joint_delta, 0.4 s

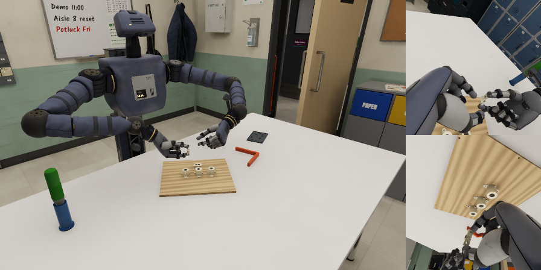R joints 70 56 -92 127 47 -32 -130, 496 -60 164, 71 70 -4, -23 18 -96, 15, tips 15 27 124, 15 69 125, 6 44 65, -10 42 58, -22 41 52. L joints 75 39 -88 86 140 -42 10, 518 0 194, -59 -70 -40, -80 57 18, 13, tips 15 -27 124, 15 -67 125, 6 -43 74, -10 -41 66, -21 -39 60. Torso joints 656. Camera 1186 -616 624, -66 63 -41, 69 73 0

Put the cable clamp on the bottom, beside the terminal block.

R444496521509367565491485t501507499i501493499m500500500r500499501l500500500 L500500499501499501500501t500500500i500500500m500500500r500500500l500500500
